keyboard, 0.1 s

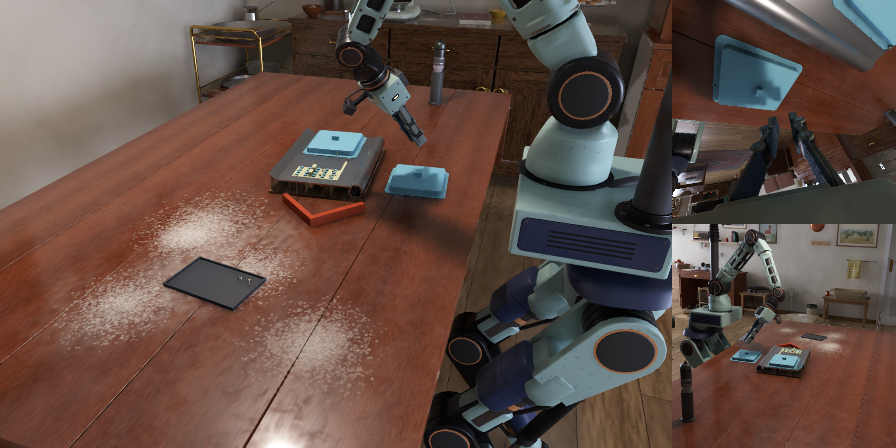R 181 446 1210, 53 78 33, -44 -8 90, 20. Base. Camera 554, 0 49 87, 100 0 0

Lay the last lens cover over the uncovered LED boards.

> d4 r2 s9 k2 e5 j5
